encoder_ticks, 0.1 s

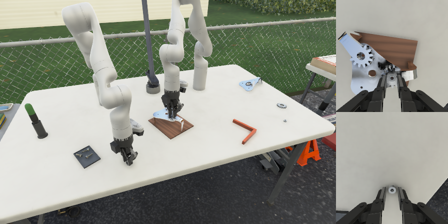R joints 0 51 -12 83 13 48 104, 609 -265 34, 0 0 -100, 87 50 0, 26. L joints 51 39 14 92 -11 51 27, 430 -2 100, -1 2 -100, 87 50 0, 22. Camera 1204 -267 679, -78 24 -58, 30 95 0
2044,2627,1908,2988,2195,2592,3228,26,2627,2494,2209,3095,1925,2634,2360,22

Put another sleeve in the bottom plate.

2044,2631,1908,2989,2196,2586,3228,26,2627,2494,2209,3095,1925,2634,2360,22
